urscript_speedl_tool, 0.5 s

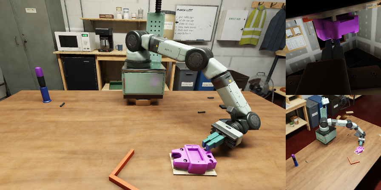R 240 361 388, -88 16 -45, 46 0 -89, 6. Camera 1187, 1 41 91, 100 -3 0

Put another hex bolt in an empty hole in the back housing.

speedl(in_tool([-0.003, 0.007, 0.001, 0.00, 0.00, 0.00]), a=5)
rq_move(255)
